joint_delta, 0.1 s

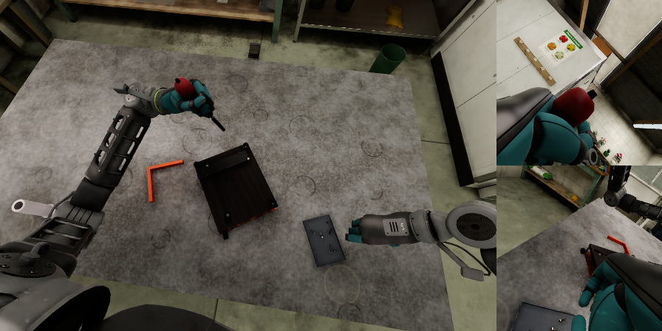R joints 68 76 -83 122 114 -69 -72, 340 -234 174, -5 -2 -100, -34 94 0, 5, tips 17 33 106, 18 62 108, 7 43 74, -10 40 66. L joints 4 34 3 105 141 -74 5, 412 206 369, -52 -84 17, -83 46 -31, 0, tips 35 -62 103, 20 -36 70, 6 -35 69, -9 -32 64. Torso joints 357. Base. Camera 211 22 735, 33 14 -93, 40 -92 0

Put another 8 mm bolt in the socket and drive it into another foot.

R500500500499500499499499i500500500m500500500r500500500 L502501499500499500499500t500499500i501490486m500492489r499490490 B500500496
